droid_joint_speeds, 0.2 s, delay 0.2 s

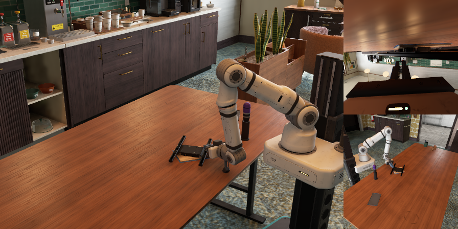R joints 24 53 140 -106 78 11, 295 -331 53, -17 -95 -26, 99 -17 -3, 6. Torso joints 460. Base. Camera 1498 866 930, -59 -71 -39, -77 64 0

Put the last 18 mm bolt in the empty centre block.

[-0.04, -0.01, 0.00, 0.04, -0.01, -0.01, 1.00, 0.000, 0.000, 0.000, 0.00]
